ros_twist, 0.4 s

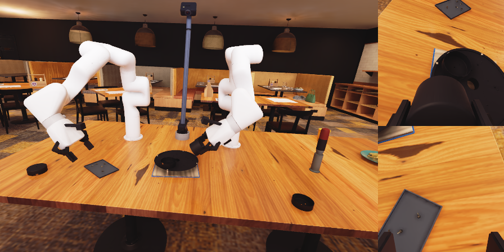R 556 -363 123, 0 62 -78, 99 -14 -10, 89. L 483 132 163, -1 -78 -63, -95 -19 24, 61. Camera 1243 126 488, -95 -6 -30, -8 100 4

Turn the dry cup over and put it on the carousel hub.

right_twist: {linear: {x: -0.045, y: 0.216, z: 0.071}, angular: {x: 0.66, y: 0.75, z: -0.70}}
right_gripper: {position: 0.089}
left_twist: {linear: {x: -0.067, y: -0.203, z: 0.091}, angular: {x: -1.11, y: -0.48, z: -0.20}}
left_gripper: {position: 0.051}
